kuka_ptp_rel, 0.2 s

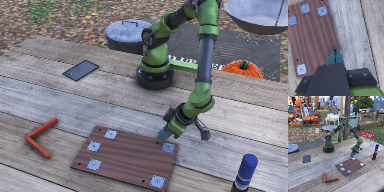R joints -64 44 -37 100 -20 70 103, 354 152 806, 0 -50 -87, -100 1 0, 6. Camera 966 331 1502, -72 -29 -64, -36 93 -1

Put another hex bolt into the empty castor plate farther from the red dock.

PTP_REL {A1 0.44, A2 1.49, A3 1.73, A4 -1.60, A5 -1.77, A6 1.30, A7 1.90}
GRIP(7.1)
